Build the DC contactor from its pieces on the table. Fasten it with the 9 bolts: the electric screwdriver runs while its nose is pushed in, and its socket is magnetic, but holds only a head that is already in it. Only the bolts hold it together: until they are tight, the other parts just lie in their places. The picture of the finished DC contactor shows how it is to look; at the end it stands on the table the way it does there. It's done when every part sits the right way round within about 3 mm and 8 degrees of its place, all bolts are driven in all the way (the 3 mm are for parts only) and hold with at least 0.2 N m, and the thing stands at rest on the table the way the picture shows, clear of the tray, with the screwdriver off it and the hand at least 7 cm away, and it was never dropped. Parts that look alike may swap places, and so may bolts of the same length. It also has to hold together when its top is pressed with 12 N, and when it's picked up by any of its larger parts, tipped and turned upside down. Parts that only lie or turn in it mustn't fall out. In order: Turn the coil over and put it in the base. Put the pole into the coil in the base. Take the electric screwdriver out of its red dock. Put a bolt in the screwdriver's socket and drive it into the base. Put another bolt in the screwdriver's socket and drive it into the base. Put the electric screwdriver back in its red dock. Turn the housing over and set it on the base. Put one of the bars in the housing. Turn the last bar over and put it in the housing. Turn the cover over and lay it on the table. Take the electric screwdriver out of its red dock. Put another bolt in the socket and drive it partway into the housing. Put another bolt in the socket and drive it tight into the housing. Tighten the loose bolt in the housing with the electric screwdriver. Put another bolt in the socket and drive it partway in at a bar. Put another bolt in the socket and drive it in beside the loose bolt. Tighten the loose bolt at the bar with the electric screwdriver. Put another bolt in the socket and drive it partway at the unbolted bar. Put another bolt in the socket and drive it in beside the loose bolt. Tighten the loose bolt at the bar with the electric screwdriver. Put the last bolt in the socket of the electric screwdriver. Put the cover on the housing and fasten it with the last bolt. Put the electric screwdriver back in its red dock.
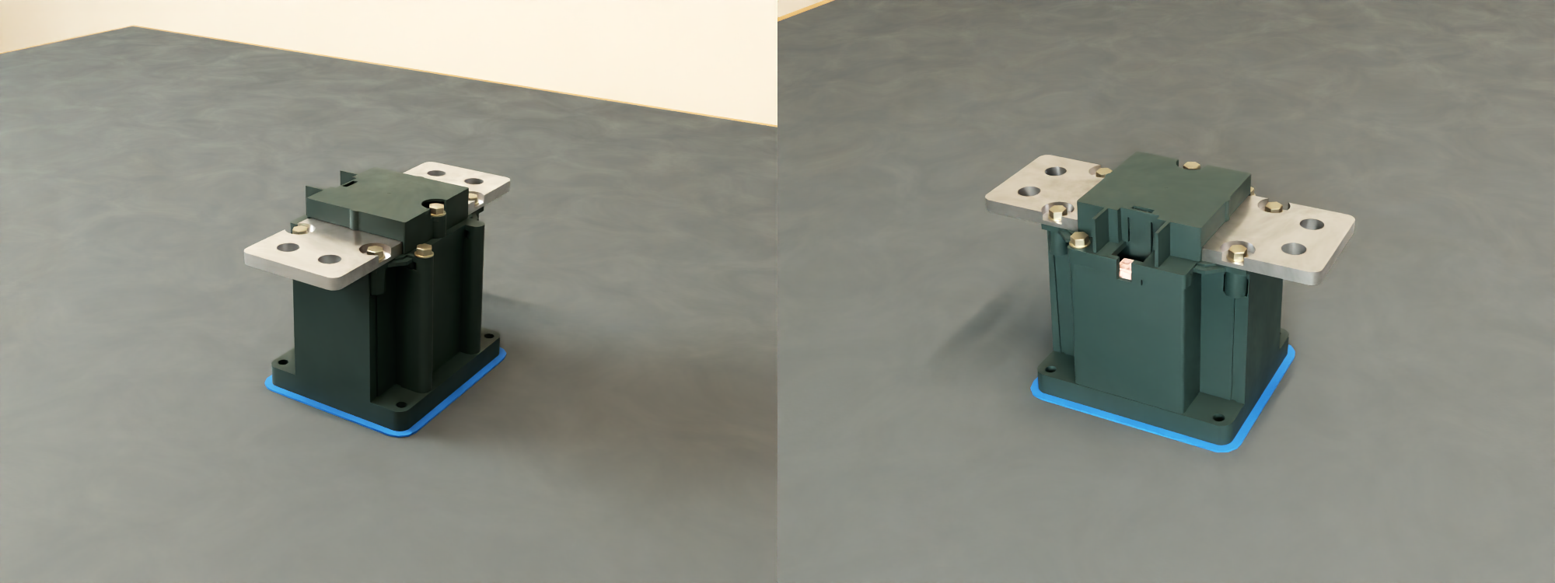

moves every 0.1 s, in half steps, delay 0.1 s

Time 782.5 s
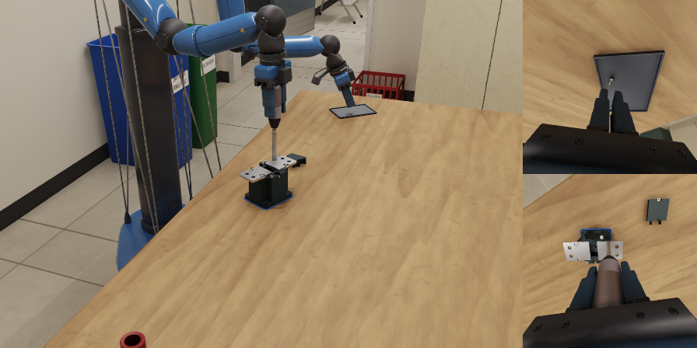C528 R505631579505600497561500579035e436591624 L576676716538592502497499600010e475617726

hold
R498510499
hold
hold
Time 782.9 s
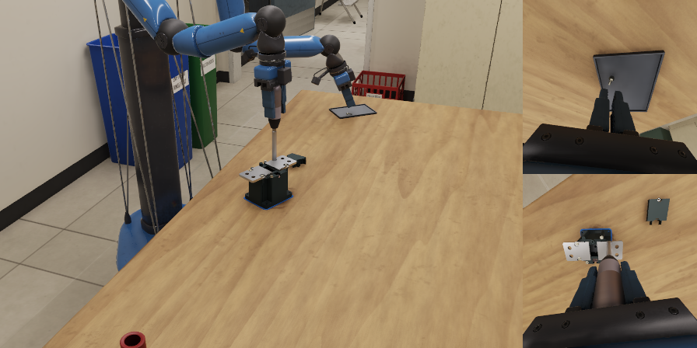C528 R505631579505600497561499579035e436591624 L576676716538592502497499600010e475617726

hold
hold
hold
hold
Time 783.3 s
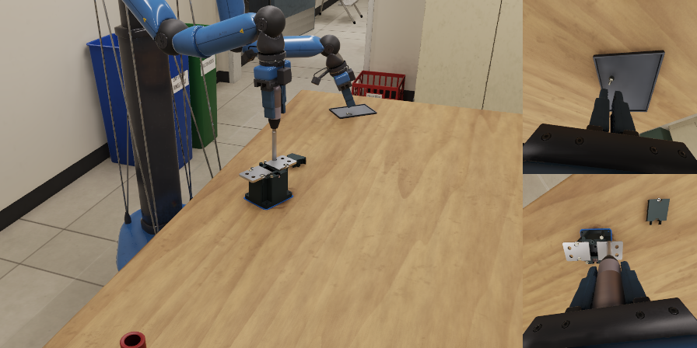C528 R505631579505600497561499580035e436591624 L576676716538592502497499600010e475617726

hold
hold
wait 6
R500506500
R500500500
